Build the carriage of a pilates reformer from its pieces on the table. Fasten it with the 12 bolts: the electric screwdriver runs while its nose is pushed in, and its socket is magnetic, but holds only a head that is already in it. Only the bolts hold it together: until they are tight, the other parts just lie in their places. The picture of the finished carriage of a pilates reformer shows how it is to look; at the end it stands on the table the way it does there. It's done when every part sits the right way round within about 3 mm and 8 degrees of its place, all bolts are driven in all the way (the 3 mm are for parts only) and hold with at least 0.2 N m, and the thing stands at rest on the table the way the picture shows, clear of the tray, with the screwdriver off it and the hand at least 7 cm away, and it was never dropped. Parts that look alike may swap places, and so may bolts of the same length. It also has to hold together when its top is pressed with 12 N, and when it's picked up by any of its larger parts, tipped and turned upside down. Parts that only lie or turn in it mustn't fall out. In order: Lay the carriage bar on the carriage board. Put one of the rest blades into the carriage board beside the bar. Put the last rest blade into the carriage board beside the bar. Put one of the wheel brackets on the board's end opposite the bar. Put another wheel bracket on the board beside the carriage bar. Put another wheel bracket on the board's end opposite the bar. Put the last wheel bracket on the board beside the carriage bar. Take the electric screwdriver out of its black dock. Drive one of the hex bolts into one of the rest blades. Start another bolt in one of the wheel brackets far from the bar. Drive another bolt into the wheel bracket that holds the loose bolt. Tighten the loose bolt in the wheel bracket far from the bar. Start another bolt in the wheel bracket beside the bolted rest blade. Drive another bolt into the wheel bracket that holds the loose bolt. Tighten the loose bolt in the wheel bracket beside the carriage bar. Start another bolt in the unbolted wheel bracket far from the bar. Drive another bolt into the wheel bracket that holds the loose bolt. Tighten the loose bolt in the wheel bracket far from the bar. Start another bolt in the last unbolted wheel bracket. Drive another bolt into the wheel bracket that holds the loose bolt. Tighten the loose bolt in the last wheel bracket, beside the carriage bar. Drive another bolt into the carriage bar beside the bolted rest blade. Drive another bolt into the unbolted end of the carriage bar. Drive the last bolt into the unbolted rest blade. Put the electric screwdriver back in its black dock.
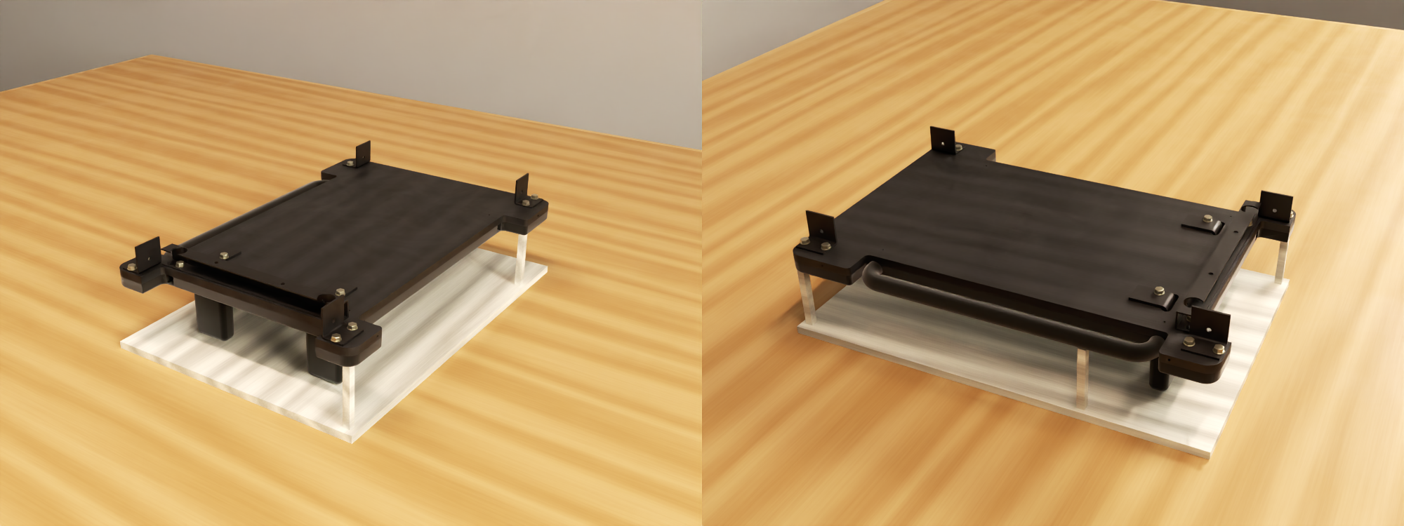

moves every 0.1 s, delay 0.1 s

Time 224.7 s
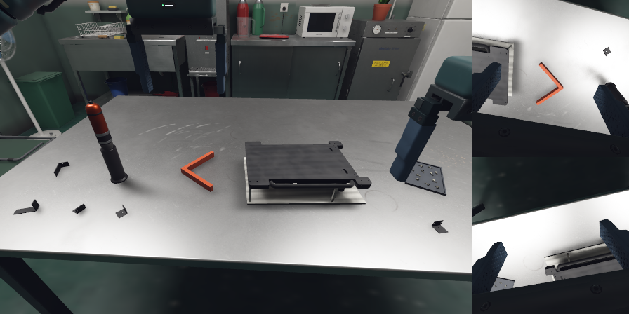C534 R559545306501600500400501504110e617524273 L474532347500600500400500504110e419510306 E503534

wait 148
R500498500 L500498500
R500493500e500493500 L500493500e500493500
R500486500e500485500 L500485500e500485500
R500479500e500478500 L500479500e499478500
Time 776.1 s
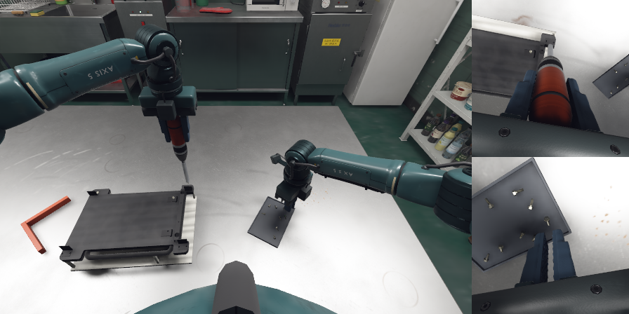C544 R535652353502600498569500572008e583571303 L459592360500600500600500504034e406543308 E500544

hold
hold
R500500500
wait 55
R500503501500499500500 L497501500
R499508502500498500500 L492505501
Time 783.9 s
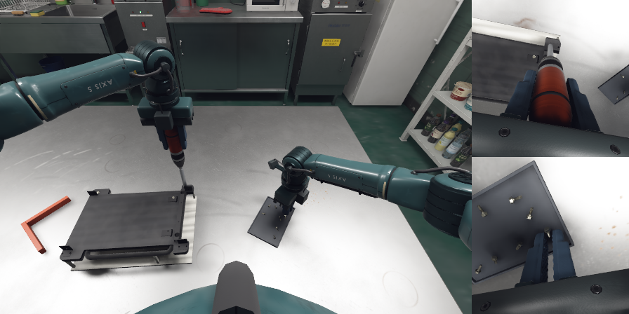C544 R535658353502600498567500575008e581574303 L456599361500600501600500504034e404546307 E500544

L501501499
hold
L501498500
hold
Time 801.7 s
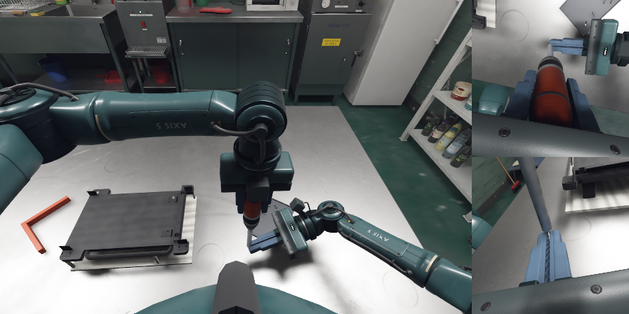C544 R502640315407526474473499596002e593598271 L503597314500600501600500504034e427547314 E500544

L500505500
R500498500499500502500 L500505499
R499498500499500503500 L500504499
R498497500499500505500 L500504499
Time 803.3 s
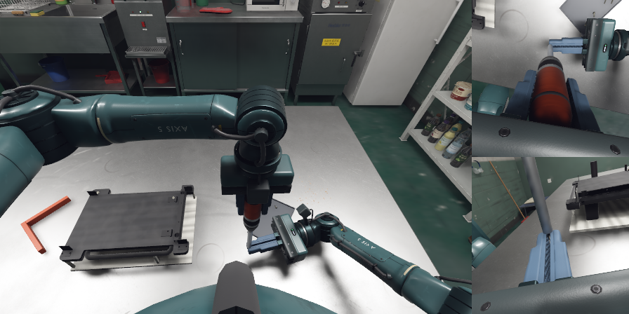C544 R501639315404500473473499596003e585604270 L503598314500600501600500505034e428547314 E500544

R500499500500500500500 L500498500500501500500
R500499500500500500507 L500498500
hold
hold
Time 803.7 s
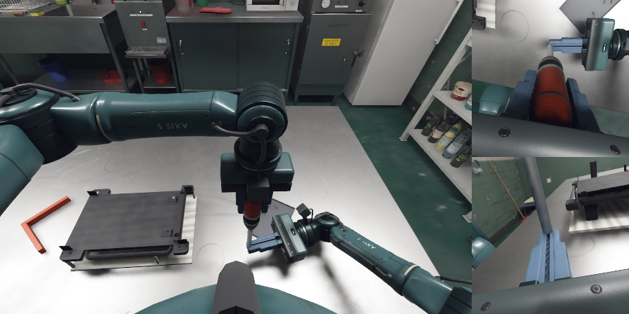C544 R501639315404499473473499596002e585604270 L503597314500600501600500504034e428547314 E500544

L500500500
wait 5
R500500500
hold
hold
R500500500500500500514
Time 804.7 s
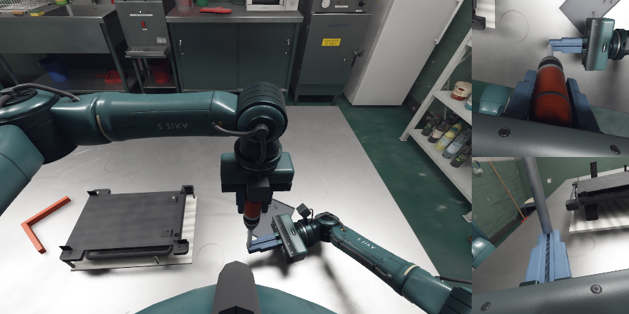C544 R501639315404499473473499596002e585604270 L503597314500600500600500504034e428547314 E500544

R500500500500500500510
hold
hold
hold
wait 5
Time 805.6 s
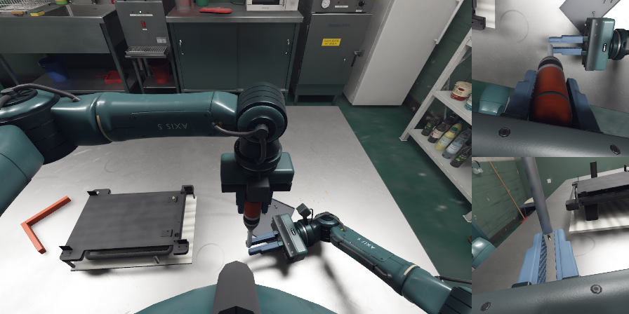C544 R501639315404499473473499596012e585604270 L503597314500600500600500504034e428547314 E500544

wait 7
R502500500 L500497500
R510501503 L499491501
R516500508498498497500 L496487505
R514496520493495490500 L487488517
R507493530488491482500 L477492528
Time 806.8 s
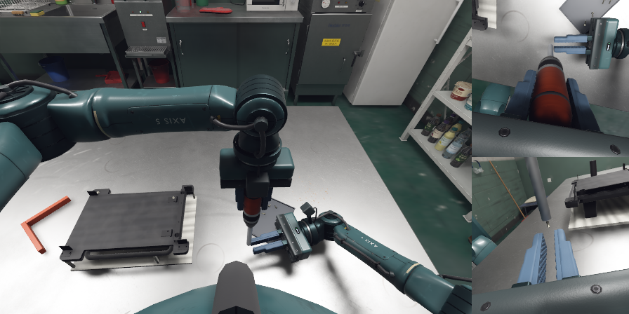C544 R505639317404501472472501596012e586603272 L502595315500600500600500504034e427546314 E500544

R501492536483490476500 L471495535
R498492538481492472500 L469496536
R500493535481495469500 L470495537
R502495531481497468503 L470495538
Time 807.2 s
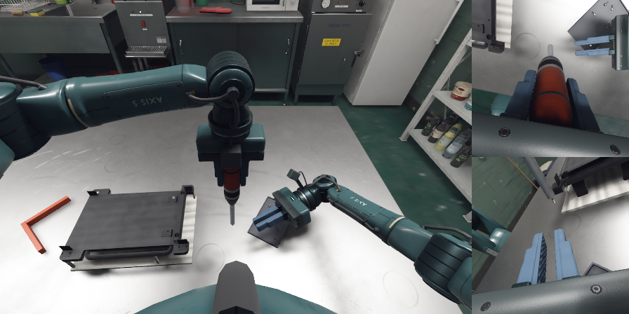C544 R506636333414527456467538587012e576589295 L489592330500600500600500504034e416544312 E500544

R505497525483501468500 L470496537
R506498522485504467497 L469496537
R509501518488507466500 L469495537
R510502515491510466500 L469494536
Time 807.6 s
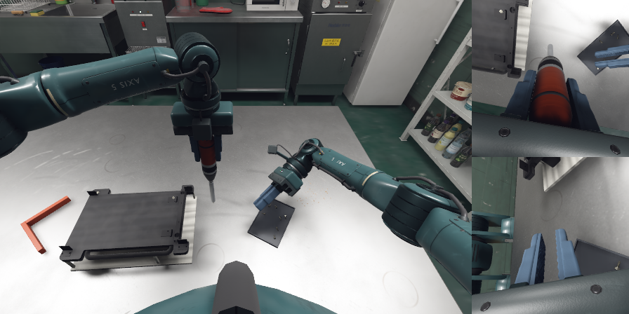C544 R509635344433553448496567574012e565577306 L476591346500600500600500504034e411543310 E500544

R512503513494514466500 L471495533
R513503511497516467497 L475498528
R514504507498519468506 L484504517
R514505503500521468500 L493509507
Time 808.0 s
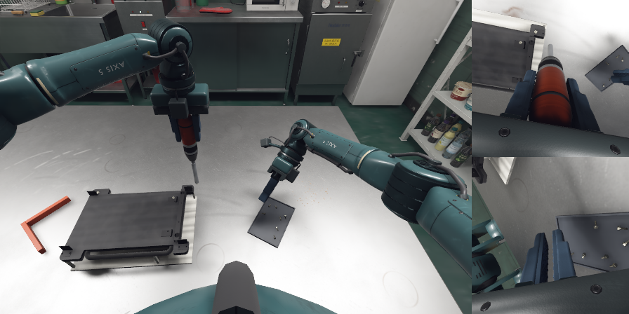C544 R514637349456578455545562564007e569570308 L464590360500600500600500504034e409542309 E500544

R517507498502525466500 L499507501
R520509493506530465500e522480501
R521511488511534470500
R520512485515535476500
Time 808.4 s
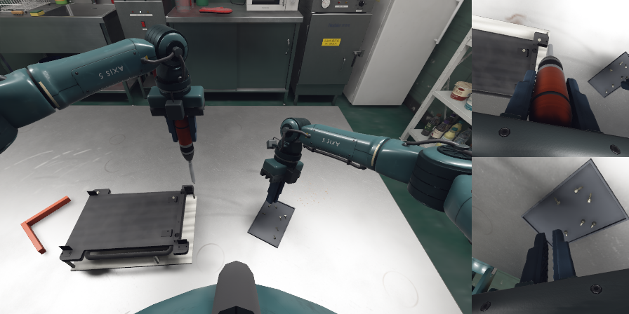C544 R522640348486595474589524539008e578562308 L463592361500600500600500504034e409543309 E500544

R515516486515529484500
R510520490512522492500
R505522496507513497500
R501520499
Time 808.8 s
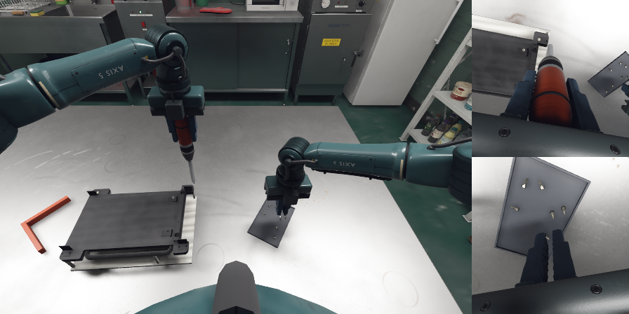C544 R529647344499600497600501504008e585562306 L463592361500600500600500504034e409543309 E500544

R499513500
hold
hold
hold
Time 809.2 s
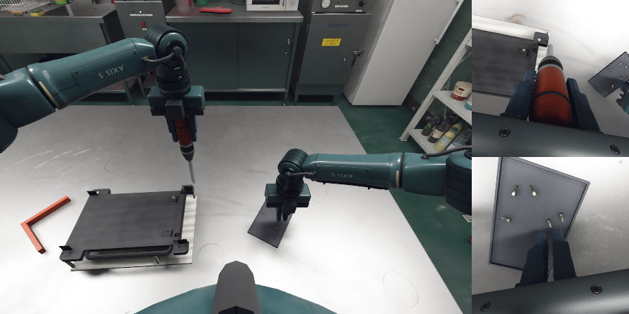C544 R529652344499600497600501502008e584564305 L463592361500600500600500504034e409543309 E500544

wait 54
R500503500 L498500500
R501507500500499499500 L493504501
R501510500 L491508501
R500508501500499500500 L494510501
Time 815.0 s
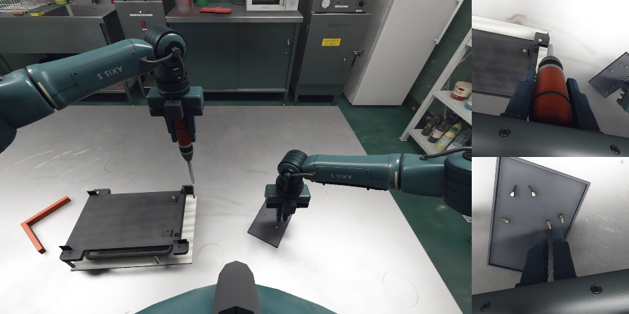C544 R529654344500600497600500503008e582565305 L461594361500600500600500504034e408544309 E500544

R501506501 L498510500
R501505500 L500509500
R500505499 L501506500
R500505499 L501504500
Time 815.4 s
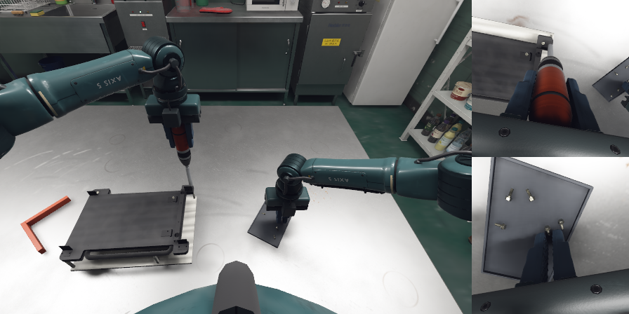C544 R529657344500600497600500503008e582566305 L460598361500600500600500504034e407546309 E500544

R500504500 L500503500
L500501500
hold
hold
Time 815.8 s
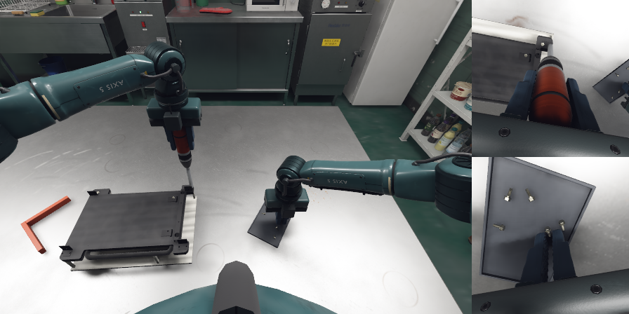C544 R529658344500600497600500503007e582567305 L460600361500600500600500504034e408546309 E500544

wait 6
L500499501
L500500501
L500501501
L500501500
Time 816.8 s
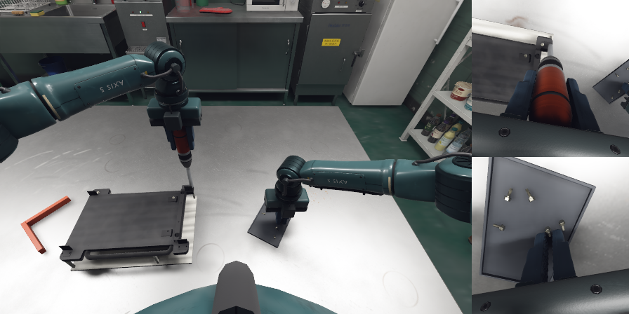C544 R529658344500600497600500503007e582567305 L460600361500600500600500504034e408547309 E500544

hold
hold
hold
hold
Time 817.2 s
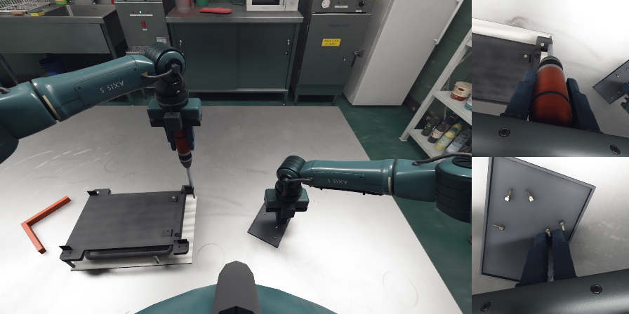C544 R529658344500600497600500503008e582567305 L460600361500600501600500504034e408547309 E500544

hold
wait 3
L500500501
hold
L501500500
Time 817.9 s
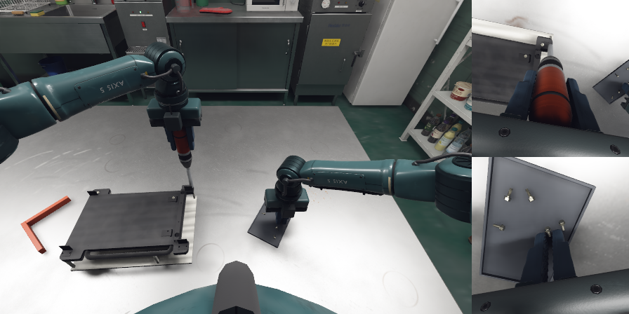C544 R529658344500600497600500503008e582567305 L460600361500600500600500504034e408547309 E500544

hold
hold
L500500499
L499500499
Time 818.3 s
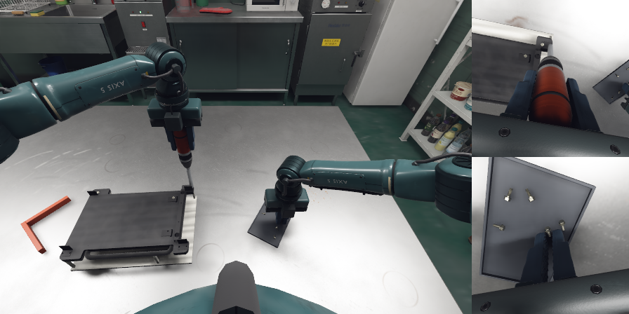C544 R529658344500600497600500503007e582567305 L461600361500600500600500504034e408547309 E500544

hold
L499499501
hold
L500499502
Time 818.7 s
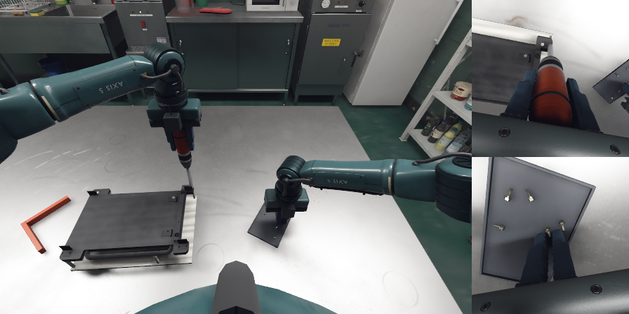C544 R529658344500600497600500503008e582567305 L460600361500600500600500504034e407547309 E500544

L501499501
hold
L501499500
L501499499
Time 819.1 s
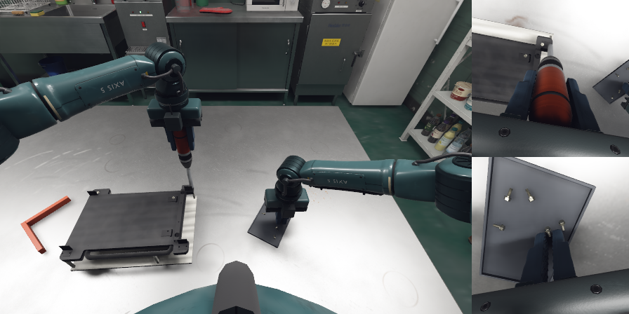C544 R529658344500600497600500503007e582567305 L461600361500600500600500504034e408547309 E500544

L500499499
L499500499
L498500500
hold
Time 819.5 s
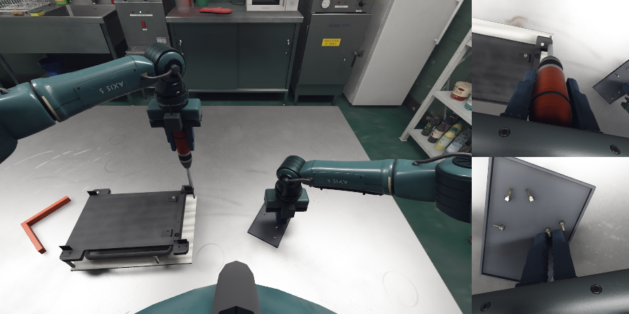C544 R529658344500600497600500503008e582567305 L460600361500600501600500504034e407547309 E500544

L499500501
hold
L500500500
hold
